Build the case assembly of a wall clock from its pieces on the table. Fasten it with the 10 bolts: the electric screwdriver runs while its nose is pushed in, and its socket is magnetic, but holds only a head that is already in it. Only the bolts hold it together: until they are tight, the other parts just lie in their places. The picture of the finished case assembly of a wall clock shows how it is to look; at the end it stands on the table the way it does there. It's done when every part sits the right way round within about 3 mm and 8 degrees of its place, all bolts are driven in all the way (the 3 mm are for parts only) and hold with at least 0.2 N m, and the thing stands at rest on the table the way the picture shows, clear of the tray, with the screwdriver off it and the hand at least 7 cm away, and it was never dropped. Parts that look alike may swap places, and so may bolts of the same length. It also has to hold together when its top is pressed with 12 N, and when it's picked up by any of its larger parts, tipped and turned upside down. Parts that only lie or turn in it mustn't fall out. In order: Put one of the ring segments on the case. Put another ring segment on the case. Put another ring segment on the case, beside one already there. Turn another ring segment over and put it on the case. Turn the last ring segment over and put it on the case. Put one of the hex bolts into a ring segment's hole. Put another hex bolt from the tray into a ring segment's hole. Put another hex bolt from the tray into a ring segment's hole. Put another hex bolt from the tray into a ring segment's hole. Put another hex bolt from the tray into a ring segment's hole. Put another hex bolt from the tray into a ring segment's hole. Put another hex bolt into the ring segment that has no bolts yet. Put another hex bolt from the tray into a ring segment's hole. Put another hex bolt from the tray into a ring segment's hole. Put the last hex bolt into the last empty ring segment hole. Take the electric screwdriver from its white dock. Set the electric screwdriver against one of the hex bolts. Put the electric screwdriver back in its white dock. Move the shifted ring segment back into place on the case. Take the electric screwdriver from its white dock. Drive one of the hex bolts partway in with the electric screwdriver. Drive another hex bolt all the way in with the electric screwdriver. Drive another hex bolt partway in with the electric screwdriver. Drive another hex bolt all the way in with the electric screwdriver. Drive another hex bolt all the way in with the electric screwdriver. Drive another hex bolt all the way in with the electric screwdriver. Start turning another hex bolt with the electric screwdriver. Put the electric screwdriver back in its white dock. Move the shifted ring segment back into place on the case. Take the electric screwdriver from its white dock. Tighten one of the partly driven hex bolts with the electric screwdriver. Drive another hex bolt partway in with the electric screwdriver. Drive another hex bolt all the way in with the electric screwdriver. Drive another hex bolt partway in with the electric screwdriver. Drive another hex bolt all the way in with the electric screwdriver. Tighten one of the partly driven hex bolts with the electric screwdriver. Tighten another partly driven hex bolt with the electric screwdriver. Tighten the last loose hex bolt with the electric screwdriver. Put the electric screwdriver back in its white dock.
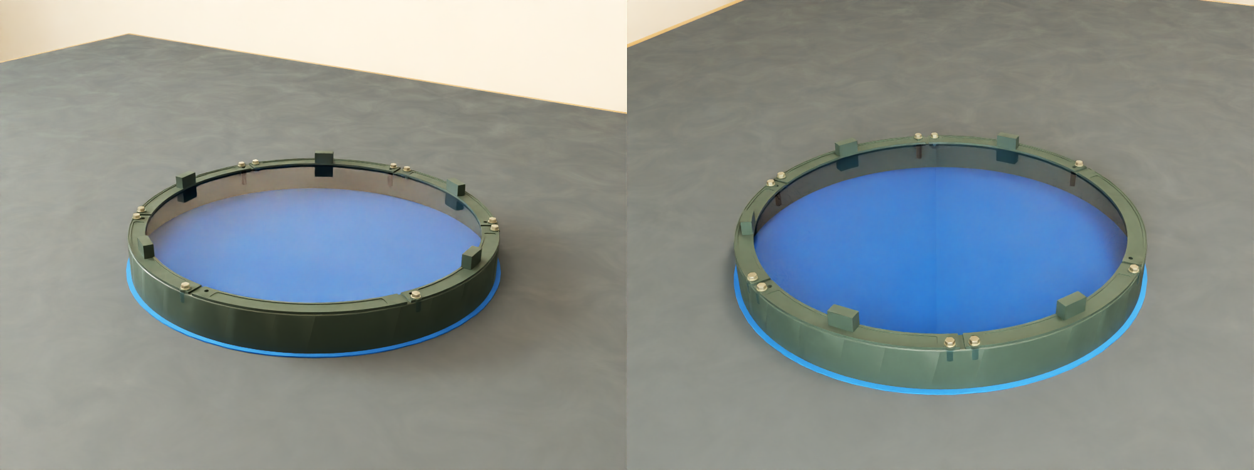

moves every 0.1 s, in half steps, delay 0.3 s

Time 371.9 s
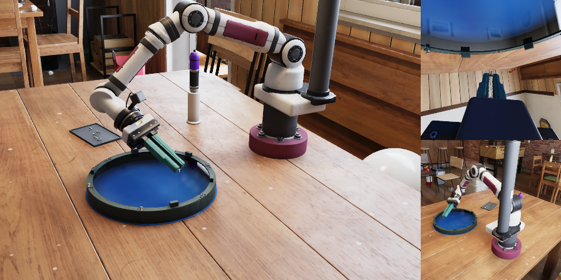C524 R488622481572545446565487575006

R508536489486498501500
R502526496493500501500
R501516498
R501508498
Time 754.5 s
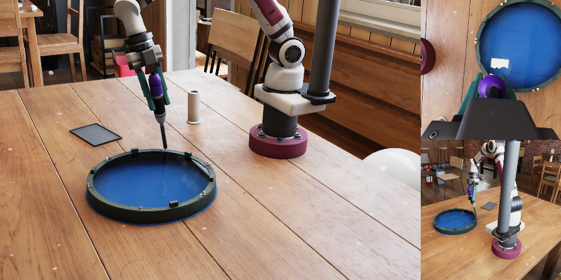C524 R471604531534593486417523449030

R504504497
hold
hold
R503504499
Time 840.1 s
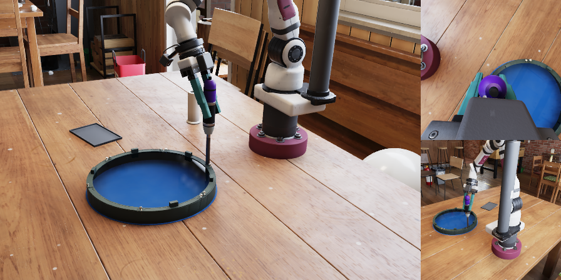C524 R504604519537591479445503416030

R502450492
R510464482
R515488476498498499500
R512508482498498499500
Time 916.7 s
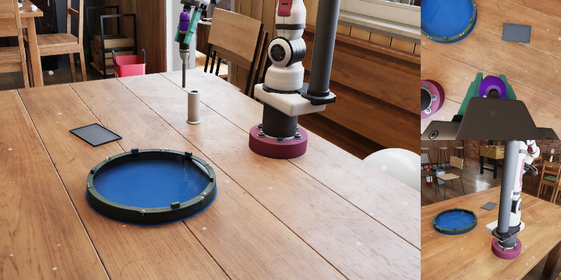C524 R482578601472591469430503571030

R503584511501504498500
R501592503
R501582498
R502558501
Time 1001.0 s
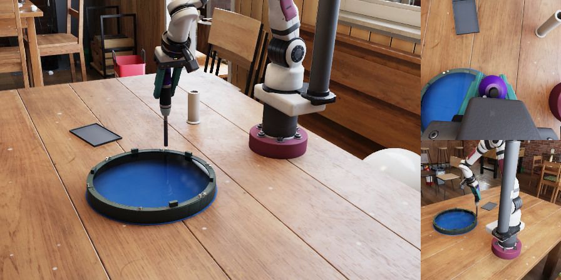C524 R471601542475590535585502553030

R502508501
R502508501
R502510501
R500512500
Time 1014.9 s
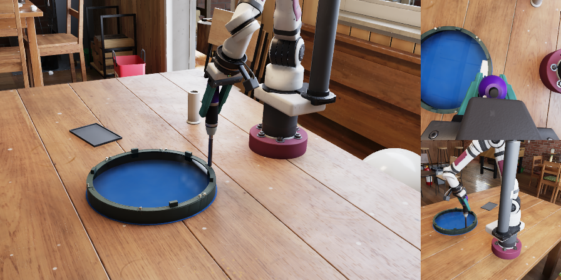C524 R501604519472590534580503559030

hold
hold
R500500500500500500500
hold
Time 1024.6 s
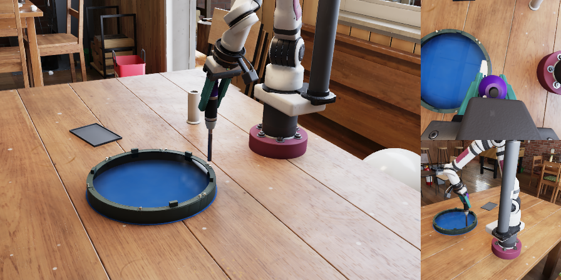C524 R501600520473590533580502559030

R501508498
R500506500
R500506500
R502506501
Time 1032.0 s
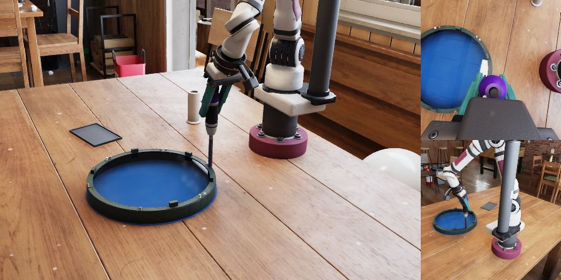C524 R501603519473590533580503559030

R486488429502486501500
R485498410499484502500
R484502398499484502500
R483502397497484501500
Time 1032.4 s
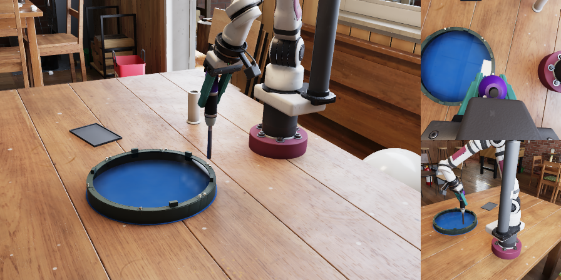C524 R500595513471590533578502563030

R484506412498486499500
R487510432498488499500
R493514458
R498516478
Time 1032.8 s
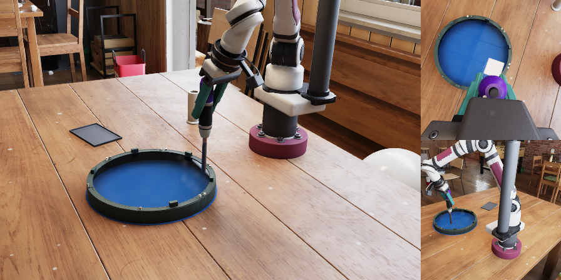C524 R496595493467590530570502571030

R498512492
R499506497
R500502500
hold
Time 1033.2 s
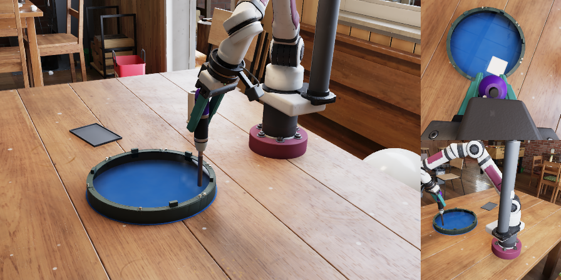C524 R495598483466590528567502575030

hold
hold
hold
hold
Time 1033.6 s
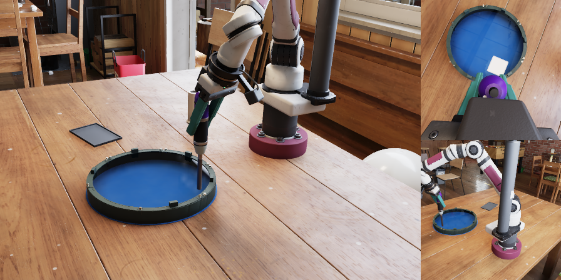C524 R495599483466590528567502575030

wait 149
R496498498
R492500493503500495500
R488504489504500488500
R483506486505498487500
R481506485505498487500
R484508487505500487500
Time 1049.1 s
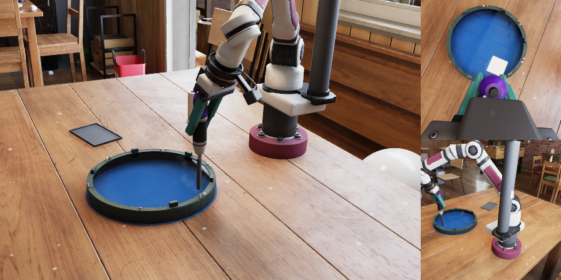C524 R493600482469590529567499574030

R490508490503500490500
R494506494503500495500
R496504498
R500504500
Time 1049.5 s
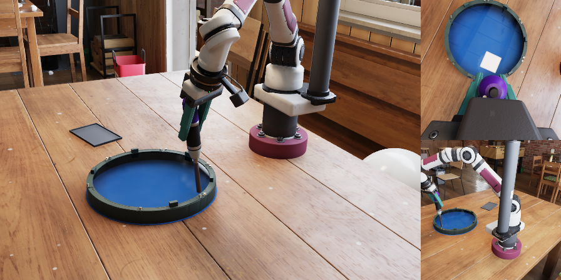C524 R490601479477592532566490574030

R502506501
R503508499
R502510501
R500510500
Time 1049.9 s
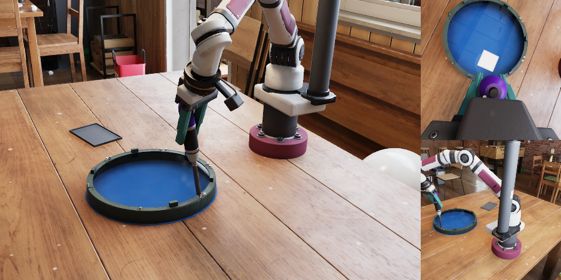C524 R490603479479592533566488574030

hold
R498506499499500497500
hold
hold
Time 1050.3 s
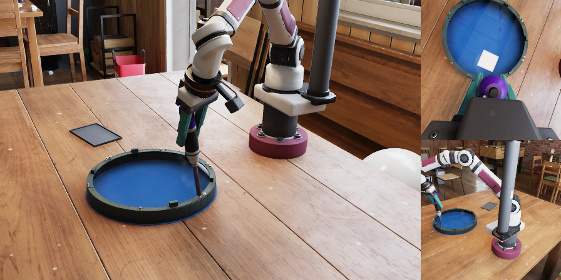C524 R490604479480592534566487574030

R501502498
R501498498499500502500
R501496498
hold
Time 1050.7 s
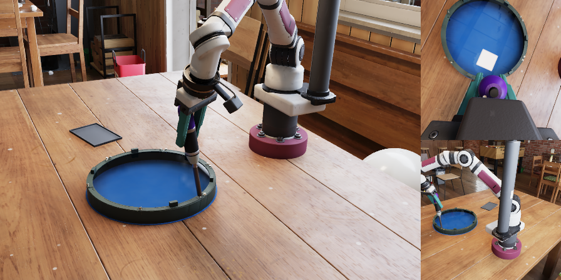C524 R490604479481592534565486574030

R498498499
hold
hold
hold
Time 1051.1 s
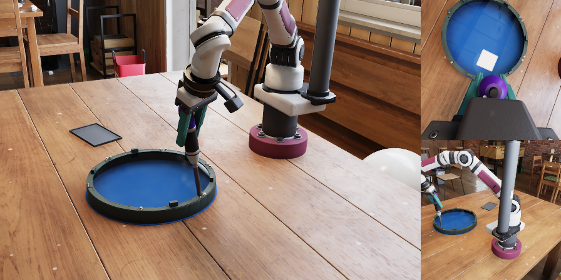C524 R490603479481592534565486574030

hold
R501498498
R503500499498500504500
R508500502496500507500
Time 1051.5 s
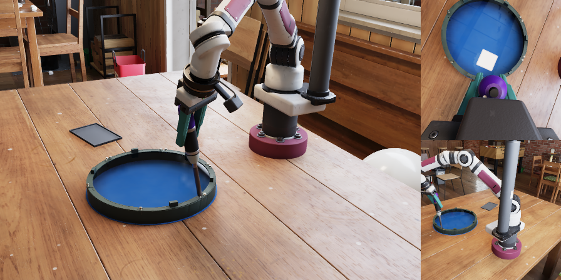C524 R490603479481592534565486574030

R513498505494500511500
R516498504493500512500
R518500505495500513500
R519500508493502512500
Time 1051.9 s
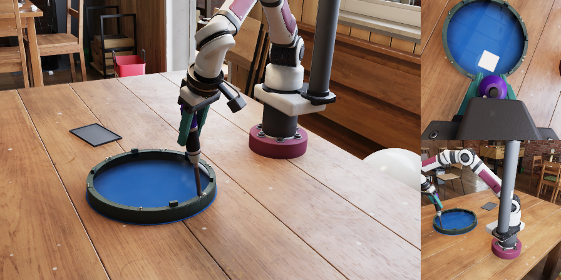C524 R491603479478592533566490575030

R516500509493502512500
R512502507495500509500
R505506503
R500506500
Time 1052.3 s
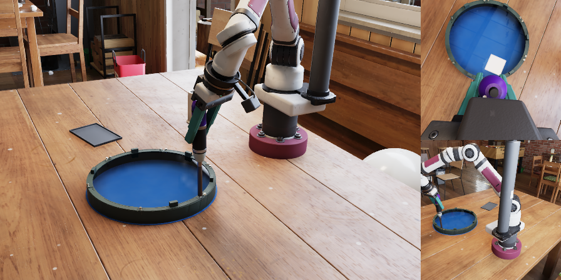C524 R494603480468590529566500575030

R500508500
R500508500
hold
R499506502
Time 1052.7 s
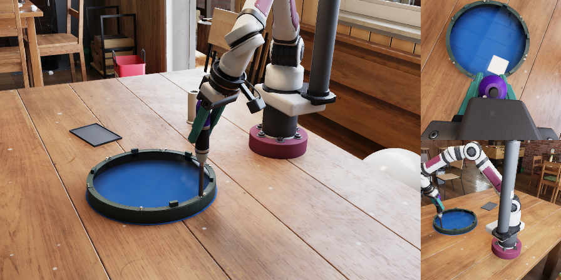C524 R495603481466590527566502575030

hold
hold
R500506500
hold
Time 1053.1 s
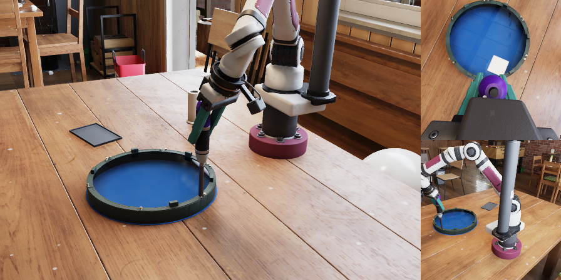C524 R496604481466590527566502575030

hold
hold
R499504502
hold
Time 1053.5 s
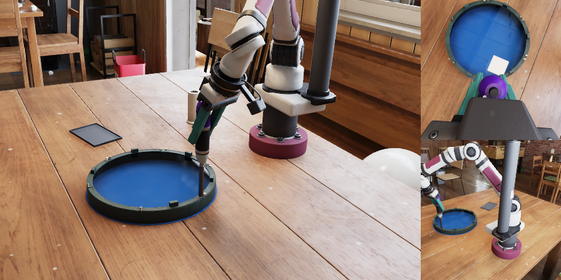C524 R496604481466590528566502575030

hold
hold
hold
R500502500
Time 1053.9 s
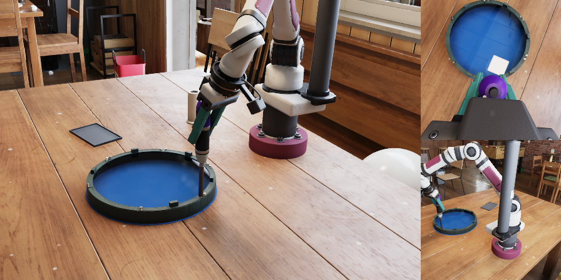C524 R496604481466590527566502575030

R500498500
R500496500
hold
hold
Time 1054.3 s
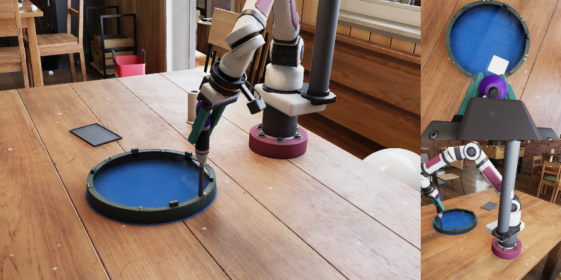C524 R496603481466590527566502575030

hold
hold
hold
hold
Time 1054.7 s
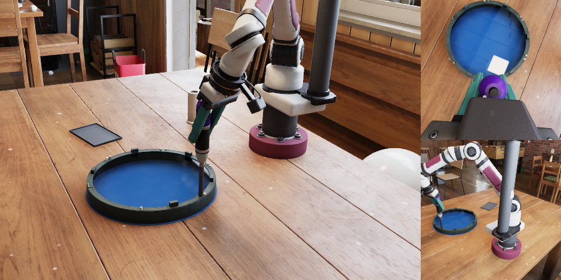C524 R496603481466590527566502575030

hold
hold
hold
hold
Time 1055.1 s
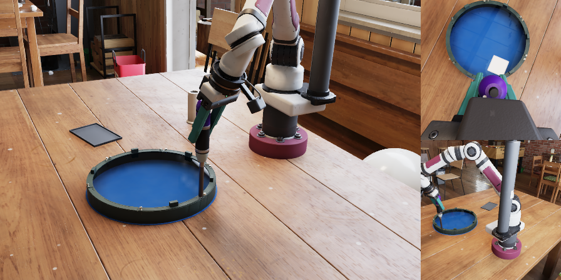C524 R496603481466590527566502575030

hold
hold
hold
hold
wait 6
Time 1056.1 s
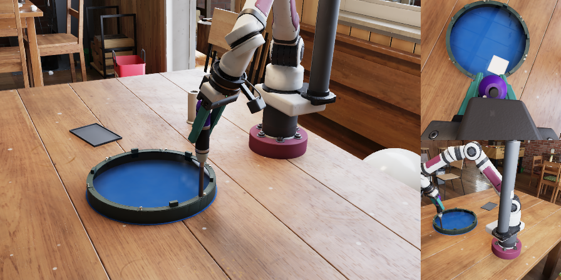C524 R496603481466590527566502575030

R497488501
R497466501
R496452498
R495458497
R487472495500498500500
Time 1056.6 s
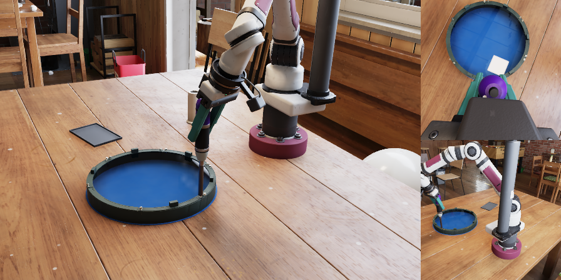C524 R495601481466590527566502575030

R473486488500496500500
R451498478500494500500
R427504467499488502500
R408504460499482502500
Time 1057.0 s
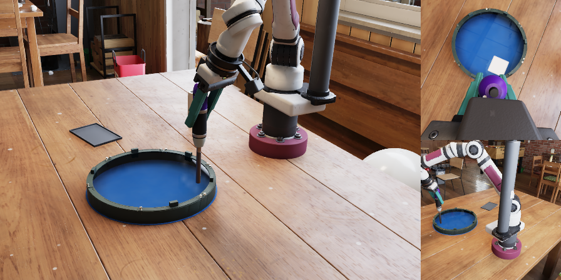C524 R493594480466590527565502576030

R403506457499480502500
R410506460499480502500
R425508466498484504500
R447510476498490504500
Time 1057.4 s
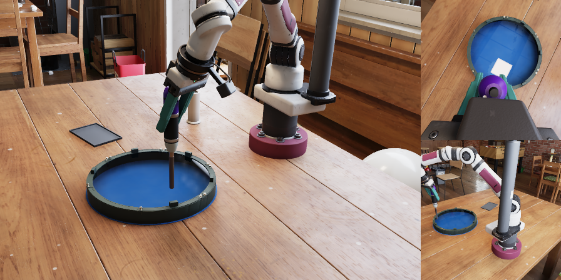C524 R477595473464590524558501581030

R471514487498494504500
R488516493499496502500
R496510498
R500504500
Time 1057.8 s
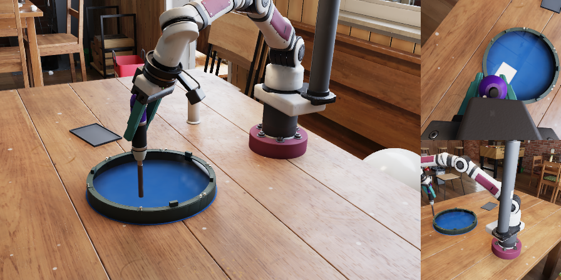C524 R463597467461590520550502586030

hold
hold
hold
hold
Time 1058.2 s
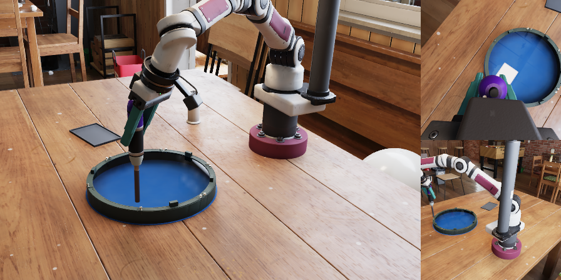C524 R462599467460590520549503587030

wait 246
R499498502498500499500
R495500504497500496500
R494502506495500493500
R492506507492500489500
R492506507492500489500
R494506506493500492500
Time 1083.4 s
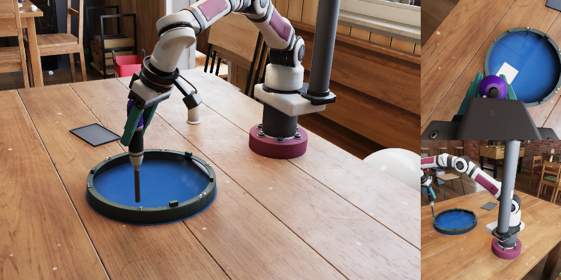C524 R462599467462591519549503587030

R495506504496500495500
R498506504
R500504500
R501504498498500499500
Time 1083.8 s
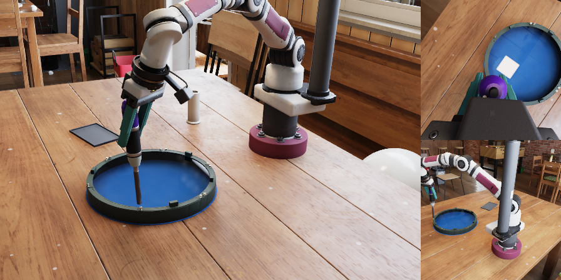C524 R460601469468594514550504587030

R503508499
R502508501
R500510500
R499510502499500497500
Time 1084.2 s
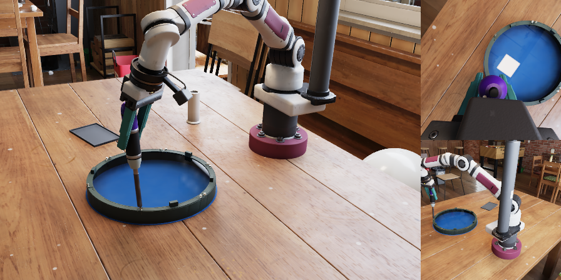C524 R460602469469594513550504587030

R497508501
R497506501497500496500
R497506501
R499506502498500499500
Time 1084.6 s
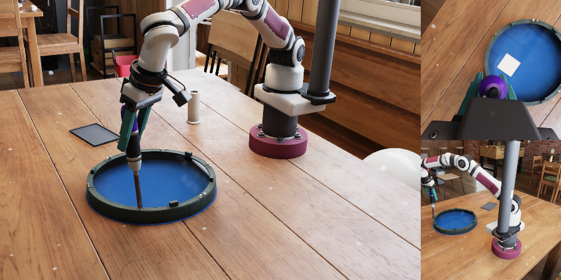C524 R460603469470595512550504587030

R500504500
R499500502
R500496500
hold
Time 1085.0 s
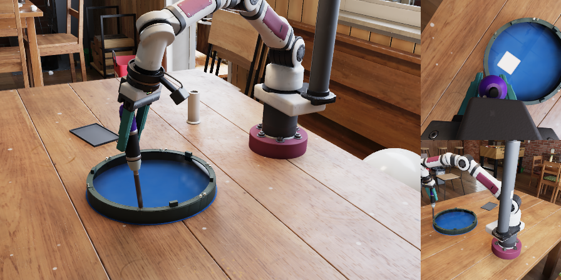C524 R460604469472595511550505587030

hold
hold
hold
hold
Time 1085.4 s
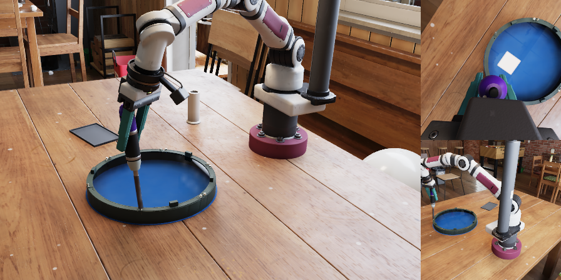C524 R460604469472595511550504587030

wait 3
R500498500
R504500497503500504500
R507500495503500506500
R510498494507500508500
R512498491508500511500
R515498490508500511500
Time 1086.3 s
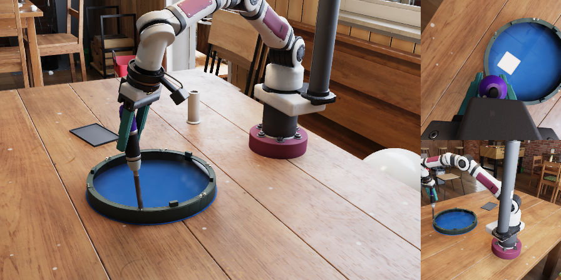C524 R460603469471595512550504587030

R512500491508500511500
R512500491507500508500
R507504495504500505500
R504506497
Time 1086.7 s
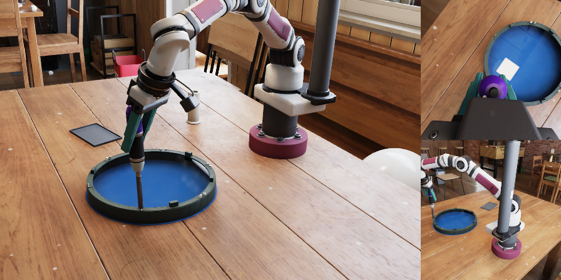C524 R462603467464592517549503587030

R500508500
hold
R499506502
hold
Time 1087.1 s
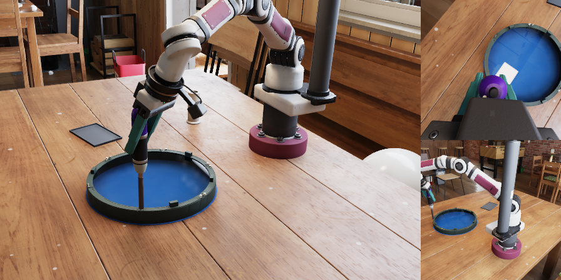C524 R464603466460590520549502587030

hold
hold
hold
hold
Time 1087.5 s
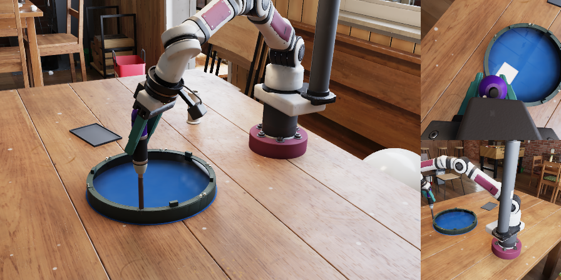C524 R464603466461590520549502587030

hold
R500506500
R499508502
hold
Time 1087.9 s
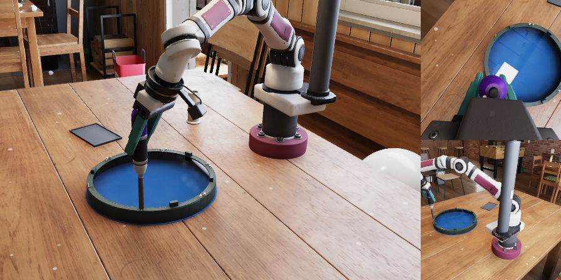C524 R464603466461590520549502587030

hold
hold
R500508500
hold
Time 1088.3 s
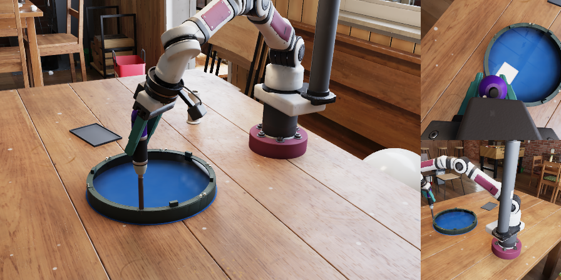C524 R464604466461590520549503587030

hold
hold
hold
hold
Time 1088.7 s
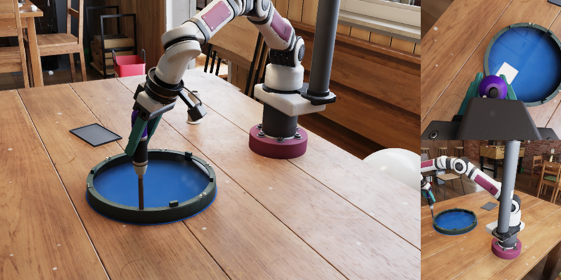C524 R464604466461590520549502587030

hold
hold
hold
hold
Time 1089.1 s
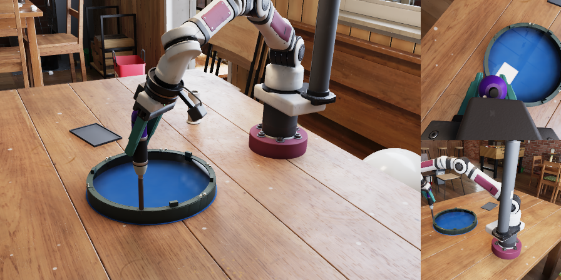C524 R464604466461590520549502587030

R499508502
hold
hold
hold
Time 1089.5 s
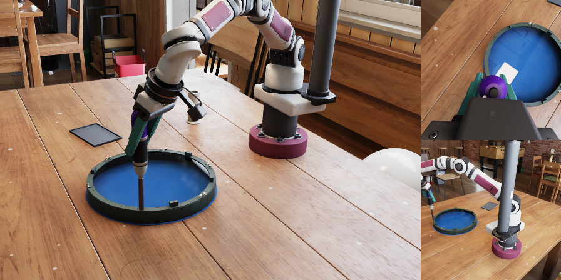C524 R464604466461590520549502587030

hold
hold
hold
hold
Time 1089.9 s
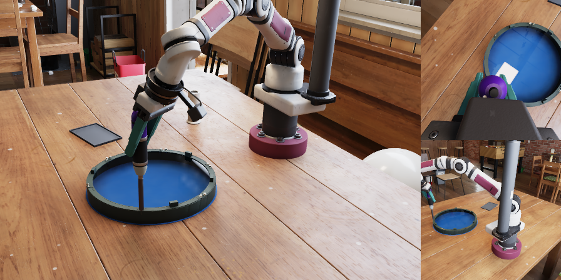C524 R464604466461590520549502587030

hold
hold
hold
hold
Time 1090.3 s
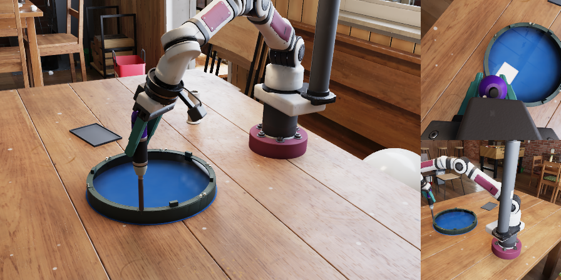C524 R464604466461590520549502587030

hold
hold
R499502502
R501496503
